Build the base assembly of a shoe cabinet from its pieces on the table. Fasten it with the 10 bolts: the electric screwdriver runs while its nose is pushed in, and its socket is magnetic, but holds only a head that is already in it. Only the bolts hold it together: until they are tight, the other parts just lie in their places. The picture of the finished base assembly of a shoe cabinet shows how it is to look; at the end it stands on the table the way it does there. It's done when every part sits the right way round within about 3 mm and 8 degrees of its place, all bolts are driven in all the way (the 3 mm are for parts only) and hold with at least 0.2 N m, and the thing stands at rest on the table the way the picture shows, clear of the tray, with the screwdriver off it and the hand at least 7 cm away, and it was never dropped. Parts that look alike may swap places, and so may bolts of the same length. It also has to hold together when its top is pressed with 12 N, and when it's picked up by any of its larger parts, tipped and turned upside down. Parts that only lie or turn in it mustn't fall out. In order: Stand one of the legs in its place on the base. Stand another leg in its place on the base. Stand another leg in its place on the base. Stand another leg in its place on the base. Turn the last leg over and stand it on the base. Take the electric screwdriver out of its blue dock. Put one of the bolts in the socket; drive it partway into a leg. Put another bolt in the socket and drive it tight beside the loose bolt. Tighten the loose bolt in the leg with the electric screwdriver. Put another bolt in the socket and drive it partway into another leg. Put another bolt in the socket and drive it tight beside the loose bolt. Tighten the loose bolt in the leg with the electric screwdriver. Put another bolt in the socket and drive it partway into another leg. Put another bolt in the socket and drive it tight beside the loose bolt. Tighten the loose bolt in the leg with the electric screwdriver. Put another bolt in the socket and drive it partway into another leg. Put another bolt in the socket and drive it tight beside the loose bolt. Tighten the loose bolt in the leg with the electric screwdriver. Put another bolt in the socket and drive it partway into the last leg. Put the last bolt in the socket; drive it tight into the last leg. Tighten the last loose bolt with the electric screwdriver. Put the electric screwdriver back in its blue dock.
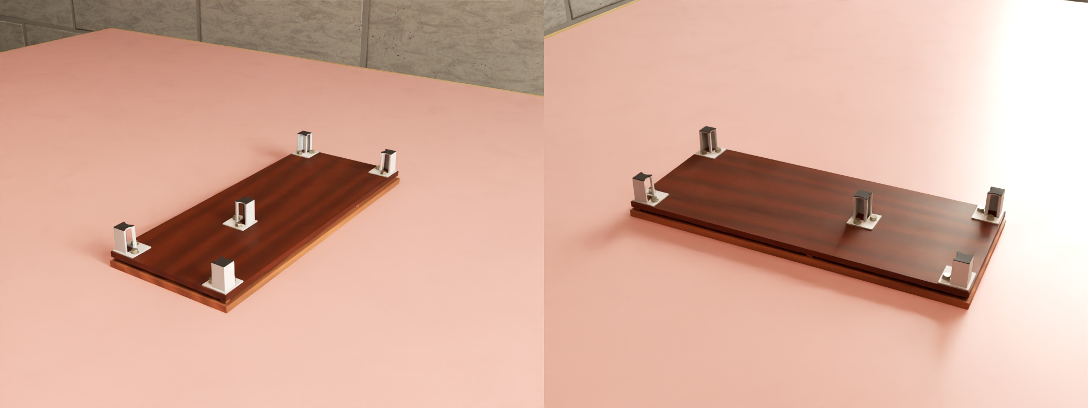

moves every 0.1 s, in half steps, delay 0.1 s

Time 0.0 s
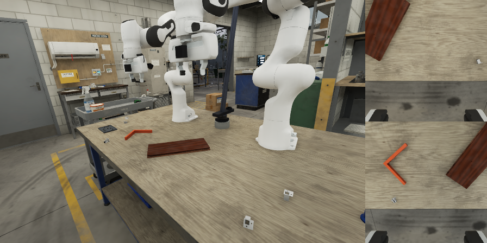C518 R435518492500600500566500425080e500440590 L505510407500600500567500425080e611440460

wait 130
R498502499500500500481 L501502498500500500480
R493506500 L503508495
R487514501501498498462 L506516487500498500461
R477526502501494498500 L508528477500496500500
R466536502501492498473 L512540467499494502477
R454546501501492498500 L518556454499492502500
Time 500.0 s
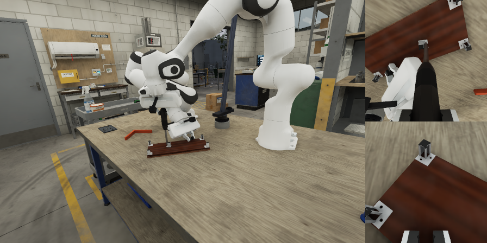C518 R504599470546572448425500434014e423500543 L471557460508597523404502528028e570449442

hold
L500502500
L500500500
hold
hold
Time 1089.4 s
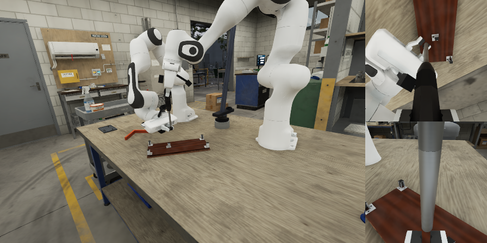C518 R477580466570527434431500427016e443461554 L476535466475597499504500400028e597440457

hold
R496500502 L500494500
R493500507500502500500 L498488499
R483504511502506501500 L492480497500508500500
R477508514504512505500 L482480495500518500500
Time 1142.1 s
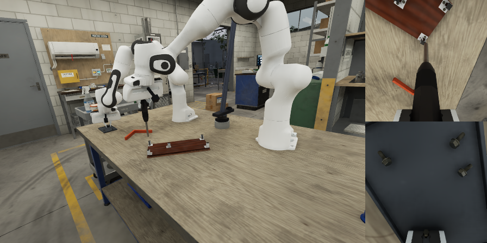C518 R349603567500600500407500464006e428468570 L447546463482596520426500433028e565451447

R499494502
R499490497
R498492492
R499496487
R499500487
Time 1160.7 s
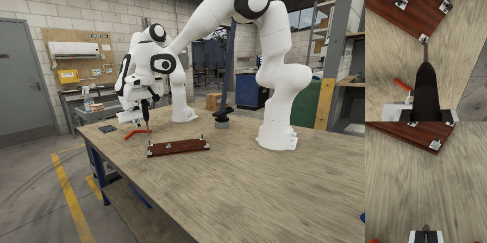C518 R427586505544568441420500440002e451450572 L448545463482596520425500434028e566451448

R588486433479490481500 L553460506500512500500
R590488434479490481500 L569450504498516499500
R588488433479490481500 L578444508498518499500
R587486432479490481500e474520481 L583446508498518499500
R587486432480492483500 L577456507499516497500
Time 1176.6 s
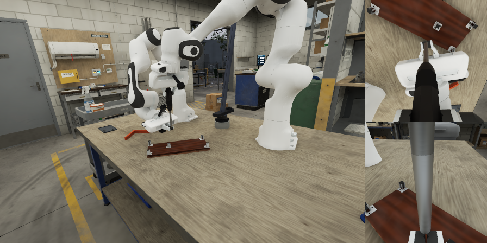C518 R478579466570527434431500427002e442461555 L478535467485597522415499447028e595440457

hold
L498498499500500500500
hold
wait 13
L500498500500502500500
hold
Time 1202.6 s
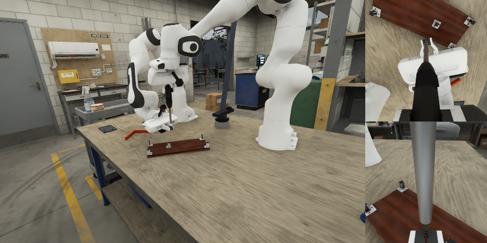C518 R478579466570527434431500427002e442462555 L478532466485596522416499446028e596440457

L499514502
L500504500
hold
hold
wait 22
L500500500498500499500
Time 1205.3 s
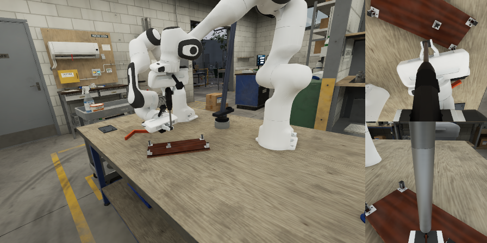C518 R478579466570527434431500427002e442462555 L478534467485596522416499446028e596440457

hold
L500502500498500499500
L500502500
L502504501
hold
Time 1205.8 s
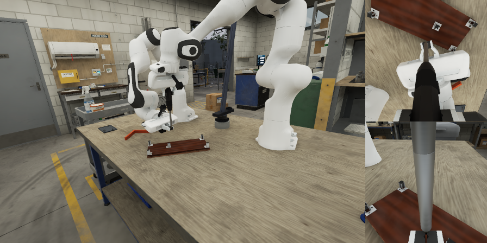C518 R478579466570527434431500427002e442462555 L478535467486597521416499446028e595440457

L500502500
L501502498
hold
hold
L500502500
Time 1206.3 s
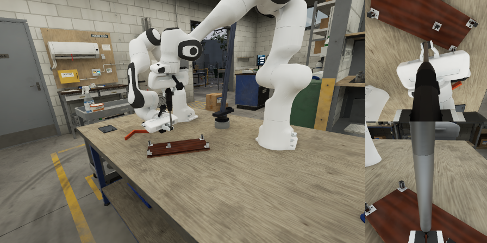C518 R478580466570527434431500427002e442462555 L478535467486597521416499446028e595440457

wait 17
L500500500500488500500
L500498500500474500500
L499498502500462500500
L499500502500456500500
L499500502500450500500
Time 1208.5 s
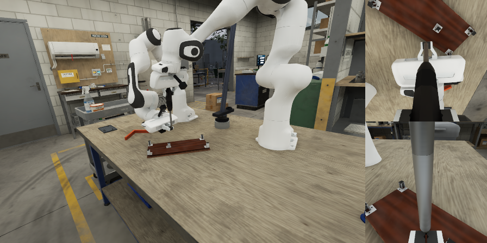C518 R478579466570527434431500427002e442462555 L478535467481597517432499426028e597440458

L500500500500446500500
L500500500500444500500
L500500500500444500500
L500498500500444500500
L500498500500444500500
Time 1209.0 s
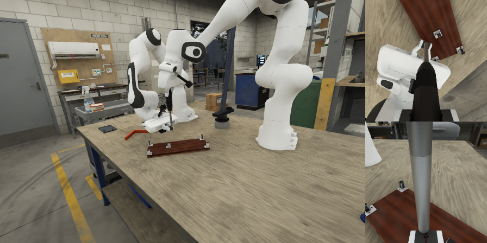C518 R478579466570527434431500427002e442462555 L478535467475597507473500404028e598440459

L500498500500444500500
L500500500500446500500
hold
L501498503500502500500
L500498500502528501500
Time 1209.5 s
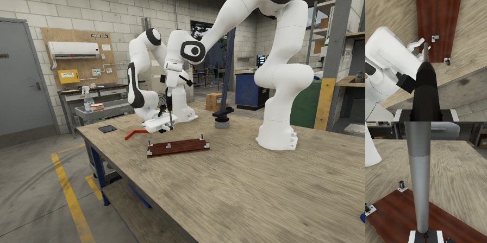C518 R478579466570527434431500427002e442462555 L478535467474597497510500400028e599440461

L498500499500546500500
L498500499500554500500
L500498500500556500500
L502498501500558500500
L500500500500558500500
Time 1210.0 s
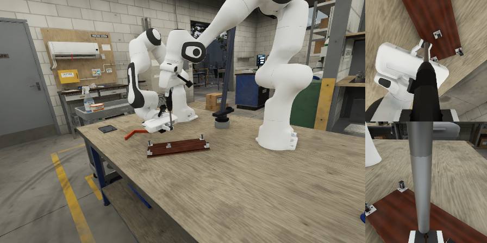C518 R478579466570527434431500427002e442462555 L478535467476597509462500408028e598440459

L500500500500558500500
L501500498500558500500
L501500498500554500500
L501500498500550500500
L500500500498532499500
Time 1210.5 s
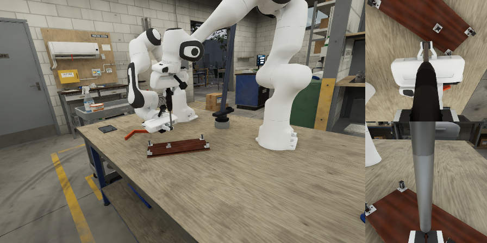C518 R478579466570527434431500427002e442462555 L478535467483597519424499435028e596440457

L498500499500512500500
hold
L500500500500500500500
hold
hold
hold
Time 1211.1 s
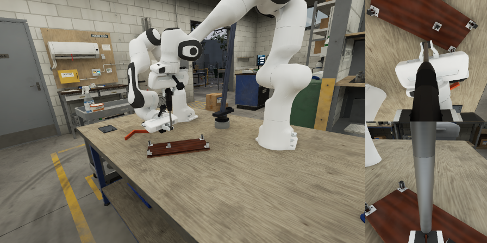C518 R478579466570527434431500427002e442462555 L478535467485597521418499443028e595440457

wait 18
L501498498
L501494498
L500488500
L500480500
L500478500
L498480499
L499488502
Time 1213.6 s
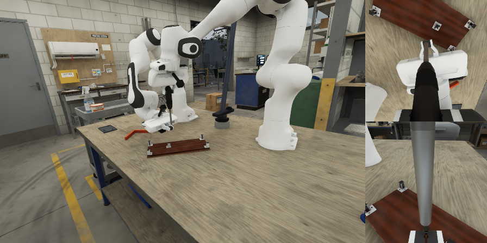C518 R478579466570527434431500427002e442462555 L478532466485597520418499443028e597440457

hold
L500498500
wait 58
L500502500
L500512500
L501522498502500501500
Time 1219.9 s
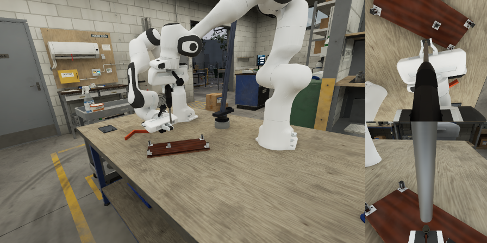C518 R478579466570527434431500427002e442462555 L478532467485597520418499443028e597440457

L501518498
L500506500502500501500
hold
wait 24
L501500498
hold
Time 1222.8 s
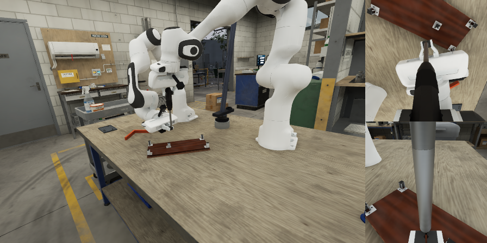C518 R478579466570527434431500427002e442462555 L478534466484596521418499443028e596440457

L501502498500498500500
L500504500
L500504500
hold
L501502498
hold
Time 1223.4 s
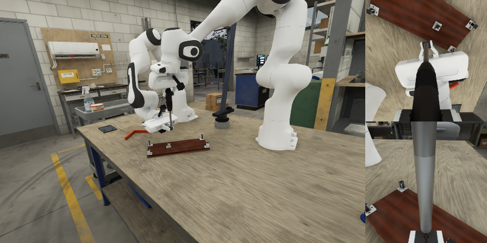C518 R478579466570527434431500427002e442462555 L478535466484596521418499442028e595440457

L502502501
hold
hold
L500502500
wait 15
L500502500500490500500
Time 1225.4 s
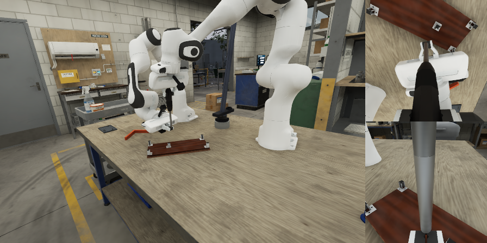C518 R478580466570527434431500427002e442462555 L478535466484596521418499442028e596440457

L500500500500476500500
L500498500500462500500
L500498500501456498500
L500498500501450498500
L501500503501446498500
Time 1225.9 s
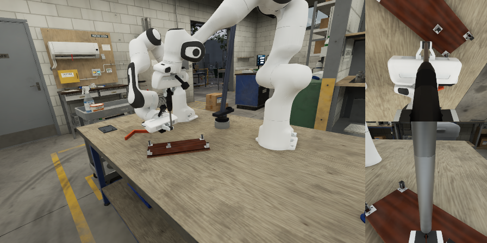C518 R478579466570527434431500427001e442462555 L478535466478596515443500418028e598440458

L501500503501444498500
L500500500503444499500
L500498500503444499500
L500498500503444499500
L500500500503444499500
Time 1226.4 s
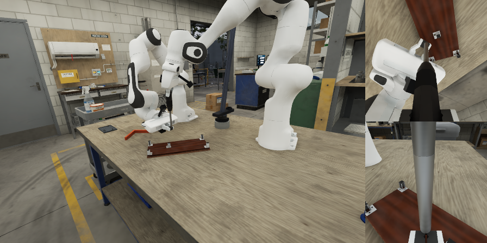C518 R478579466570527434431500427002e442462555 L478535466473596503492501400028e599440460

L498500499501446498500
L500500500500468500500
L500500500500496500500
L500498500500526500500
L500500500500546500500
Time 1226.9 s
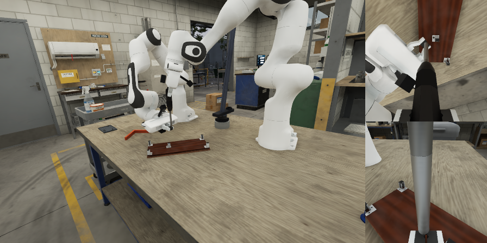C518 R478579466570527434431500427002e442462555 L478535466473596498513501401028e599440461

L500500500500554500500
L500500500500556500500
L500500500499558502500
L500500500499558502500
L500500500499558502500
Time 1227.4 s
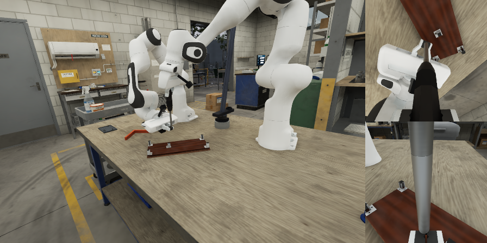C518 R478579466570527434431500427002e442462555 L478535466475596511462500407028e599440459

L498500499500558500500
L500500500500556500500
L500500500498552499500
L500500500499534502500
L500500500500514500500
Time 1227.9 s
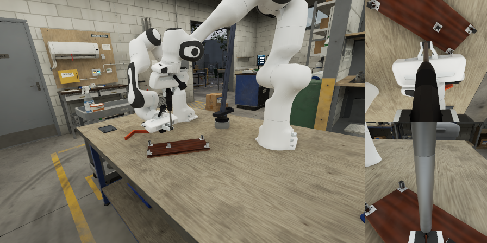C518 R478579466570527434431500427002e442462555 L478535466483596521422500437028e596440457

hold
hold
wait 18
L501496498
L501492498
L500486500
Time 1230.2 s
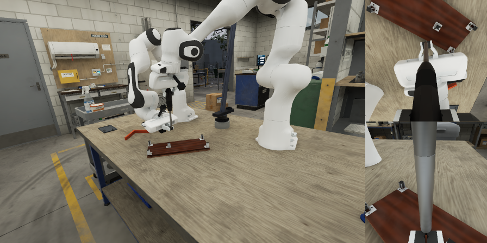C518 R478579466570527434431500427002e442462555 L478535466483596521420500439028e596440457

L499480502
L499480502
L500484500
L500490500
hold
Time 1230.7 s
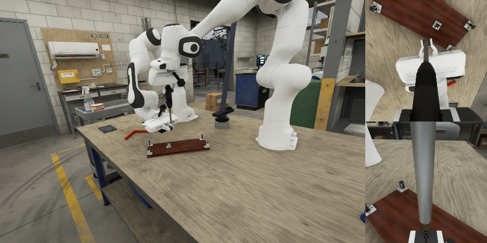C518 R478579466570527434431500427002e442462555 L478531466483596521420499439028e598440457

L500498500
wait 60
L498506499
L497516501
L497522501501500498500
hold
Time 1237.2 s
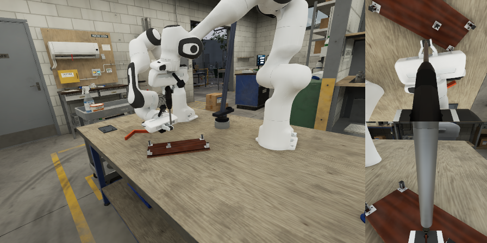C518 R478579466570527434431500427002e442462555 L478534466484596521420500439028e596440457

L498502499
hold
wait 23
L503500499
L504500498
hold
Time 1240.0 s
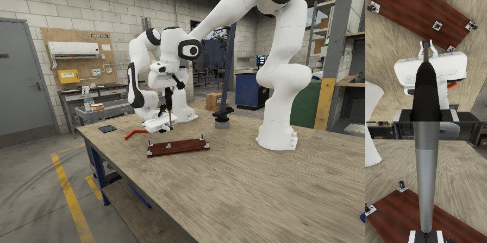C518 R478579466570527434431500427002e442462555 L478534466484596521420500439028e595440456

hold
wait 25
L500500500
L500502500
L500504500
L500504500
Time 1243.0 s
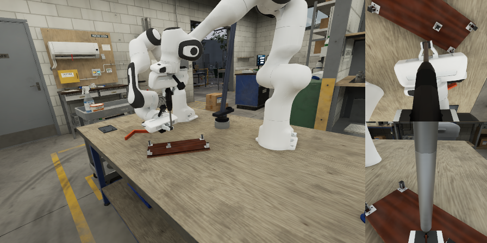C518 R478579466570527434431500427002e442462555 L478535466484596521420500439028e596440456

L500504500
L500504500
L500504500
L500504500
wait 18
L502504501502492501500
L502500501502478501500
L502498501500464500500
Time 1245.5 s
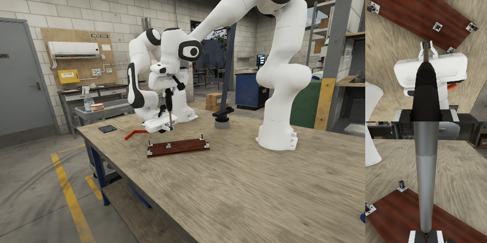C518 R478580466570527434431500427002e442462555 L478535466483596521422500438028e595440456

L499500502498456499500
L500500500501450498500
L500502500501446498500
L500500500501444498500
L499500502501444498500
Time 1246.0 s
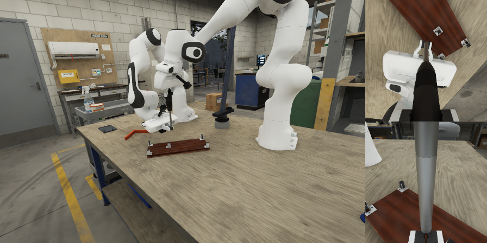C518 R478579466570527434432500427002e442462555 L478535466476596511459500409028e598440459

L500500500503444499500
L500498500501444498500
L502496501501444498500
L500498500503444499500
L500496500503464499500
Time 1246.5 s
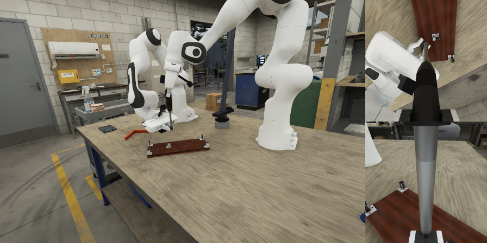C518 R478579466570527434432500427002e442462555 L478536466473596498510501400028e599440461

L499496502501494498500
L499496502501524498500
L500498500503544499500
L500498500503554499500
L500498500500556500500
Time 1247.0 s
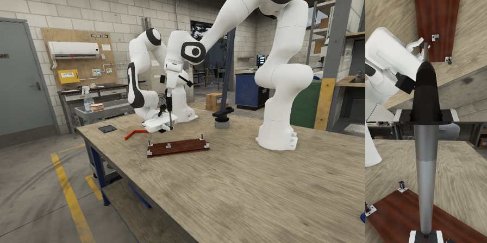C518 R478579466570527434431500427002e442462555 L478536466473596502498501400028e599440459

L501498503500558500500
L500498500500558500500
L500498500500558500500
L500498500502558501500
L500498500500556500500
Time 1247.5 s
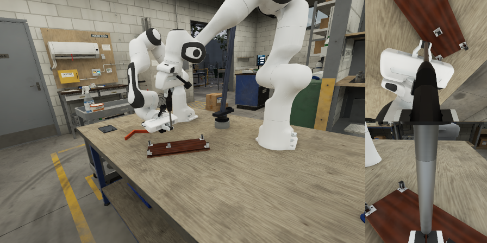C518 R478579466570527434431500427002e442462555 L478536466478596515447501415028e597440457

L500498500500552500500
L500498500500536500500
hold
L500498500
L501498498502500501500
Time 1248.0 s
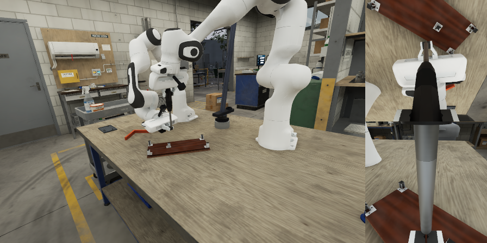C518 R478579466570527434431500427002e442462555 L478536466483596521423500436028e595440456

hold
hold
hold
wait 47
L500498500500502500500
R500500500500500500515
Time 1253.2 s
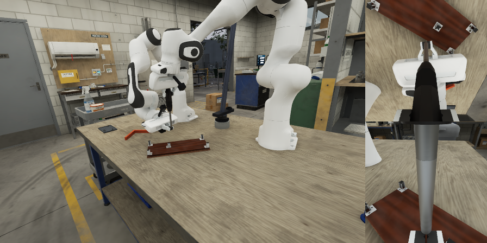C518 R478579466570527434431500427002e442462555 L478536466483596521423500436028e595440456

R500500500500500500512
hold
hold
hold
hold
hold
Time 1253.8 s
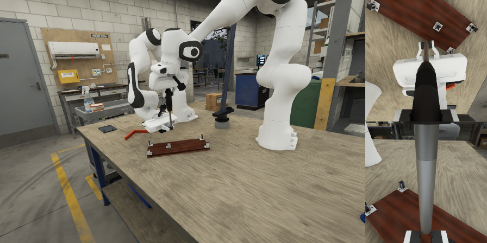C518 R478579466570527434431500427014e442462555 L478536466483596521422500437028e595440456

R498502503 L500492500
R493502507499502502500 L502486501
R488506511502506504500 L499474502499500502500
R490510512504512505500 L497462501
R497514512509524508500 L484454502500504500500
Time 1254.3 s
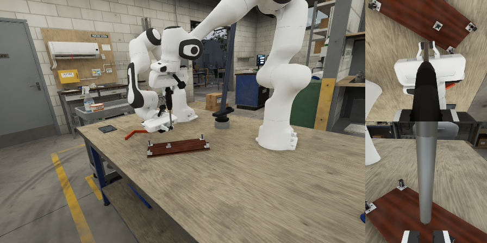C518 R477580467568528433430499429014e442461556 L478533466483596521422500437028e597440457

R504518512514534511500 L472452503500510500500
R512522508518542512500 L453460506498516499500
R518530505523548512500 L436468506497522501500
R524534504523548512500 L423486505500524500500
R524538504522542510500 L416502505500526500500
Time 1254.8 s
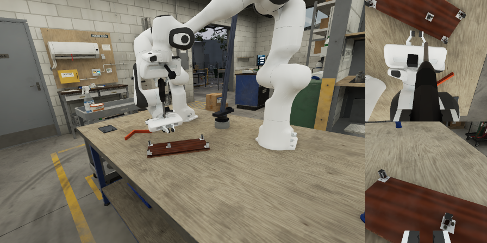C518 R478586470537545419409500458014e450457552 L467522467486597522414499448028e587442454

R517540504517532506500 L425526506500522500500
R511538502512522503500 L441544507499518502500
R504532500506514502500 L461562506501512503500
R500526500503506499500e482522484 L476576504
R500518500 L490580501
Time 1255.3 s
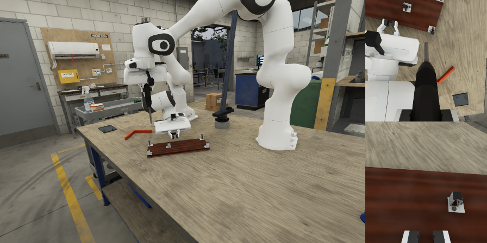C518 R482596471516556418402499480014e450462545 L451532468490597524407500463028e569449450

R500512500 L500576500499500502500
R501506498 L504564500
R500506500 L503550502
R500506500 L502532501
R500506500 L503520499
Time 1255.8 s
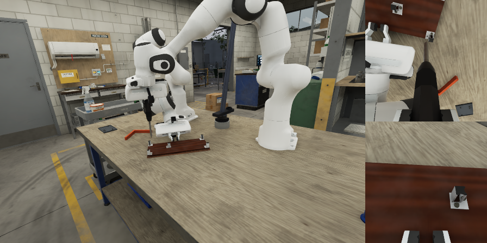C518 R482598470516556419402500480014e448464544 L450549469490597523407499464028e563452449

R500506500 L503508499
R499508502
hold
hold
hold
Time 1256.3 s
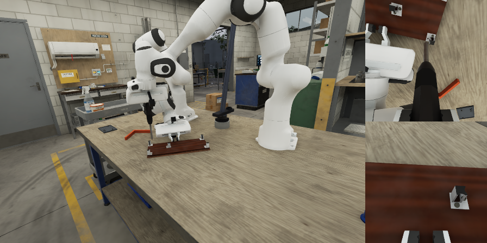C518 R482598470517555418402500480014e448464544 L451551469490597523407499463028e563452449

R500510500
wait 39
L498502499
L497516498
L496530495502500501500
L496532495
L498516496502500501500
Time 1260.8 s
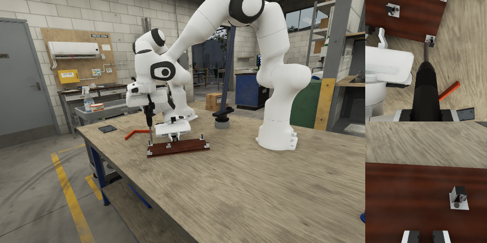C518 R482598470517555418402500480014e448464544 L450556468489597524407499463028e560454448

hold
hold
L500500500
hold
hold
hold
